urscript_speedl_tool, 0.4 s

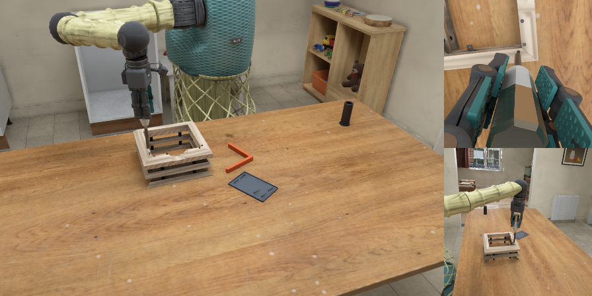R -237 537 1053, 2 100 2, -6 2 -100, 31. Base. Camera 816, 1 54 84, 100 -1 0

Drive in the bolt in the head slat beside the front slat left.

speedl(in_tool([-0.002, 0.002, 0.015, 0.00, 0.00, 0.00]), a=5)
rq_move(252)
set_base([0.000, 0.000, 0.000])
